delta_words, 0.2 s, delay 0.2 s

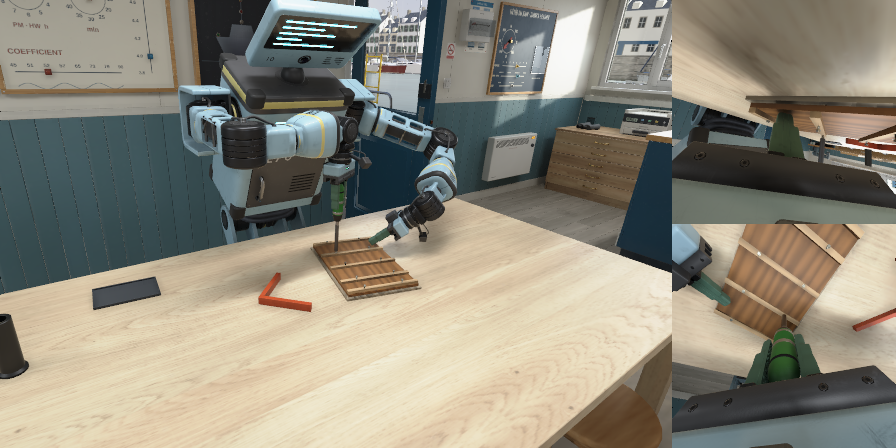R 19 381 1123, -1 100 0, -43 0 -90, 30. L 137 531 1207, -76 63 14, -18 0 -98, 0. Base. Camera 1321, 1 37 93, 100 -3 0

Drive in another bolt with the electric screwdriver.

R left 2 up 1 away 1 tipaway 0 close 29 L down 6 away 1 tipright 1
